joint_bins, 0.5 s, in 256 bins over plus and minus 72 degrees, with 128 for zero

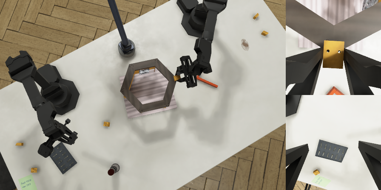R joints 1 -21 103 -1 97 61, 310 -469 268, 2 -2 -100, 86 50 1, 66. L joints 43 9 83 21 79 113, 331 121 213, -13 -36 -93, -95 30 2, 23. Camera 515 -192 1414, -16 10 -98, 50 87 0

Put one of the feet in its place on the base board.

128 128 128 128 128 128 255 129 128 128 128 127 129 73
